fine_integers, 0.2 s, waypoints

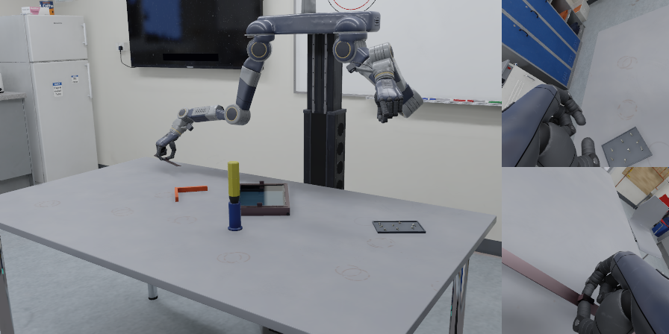R 275 -630 42, 6 -3 -100, 92 -39 6, 0, tips 18 35 106, 19 54 108, 7 44 67, -10 42 59, -21 41 53. L 420 490 331, 0 0 -100, -82 -58 0, 8, tips 17 -30 107, 18 -64 107, 6 -44 74, -10 -40 66, -22 -39 59. Base. Camera 1951 1103 602, -78 -57 -24, -59 81 -2
27526,-63027,4244,25688,17083,481,0,1797,3510,10584,1930,5404,10790,669,4362,6666,-1024,4180,5903,-2121,4108,5334,42016,48966,33115,-27887,14431,82,848,1741,-3029,10659,1790,-6398,10741,638,-4354,7435,-972,-4002,6563,-2156,-3909,5911,0,0,0

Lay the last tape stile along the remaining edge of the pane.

27611,-63019,8409,25709,17108,510,0,1767,3845,10512,1905,5057,10689,666,4363,6656,-1036,4129,5982,-2092,4109,5328,42013,48965,33116,-27901,14440,80,839,1739,-3065,10636,1790,-6390,10734,637,-4355,7445,-974,-4001,6550,-2151,-3908,5916,7,4,1
